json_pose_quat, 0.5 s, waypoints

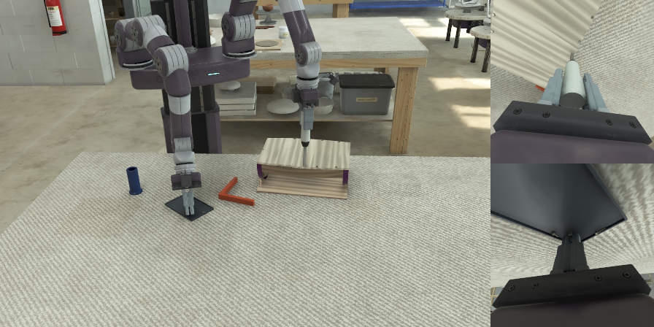R 466 -90 21, 52 -4 -85, 8 100 0, 4. L 456 310 270, -1 -1 -100, 100 -9 -1, 34. Base. Camera 1728 -164 841, -87 18 -46, 23 97 -4
{"right": {"position": [0.466, -0.090, 0.021], "rotation": [0.271, 0.039, 0.962, -0.012], "gripper": 0.004}, "left": {"position": [0.456, 0.310, 0.270], "rotation": [0.001, -0.737, -0.676, 0.006], "gripper": 0.034}, "base": [0.000, 0.000, 0.000]}

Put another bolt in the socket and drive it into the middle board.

{"right": {"position": [0.466, -0.090, 0.018], "rotation": [0.269, 0.038, 0.962, -0.012], "gripper": 0.007}, "left": {"position": [0.456, 0.309, 0.281], "rotation": [0.000, -0.723, -0.691, 0.004], "gripper": 0.024}}
